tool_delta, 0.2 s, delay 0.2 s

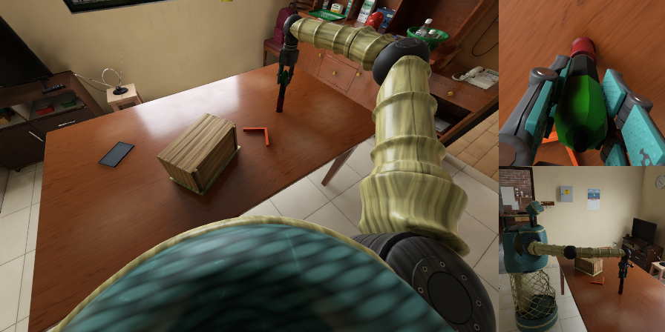R 187 482 922, -2 100 0, 85 2 -52, 31. Base. Head -17 54. Camera 675, 0 81 59, 100 0 0

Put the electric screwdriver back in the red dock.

R501500503499501500520 B500500500
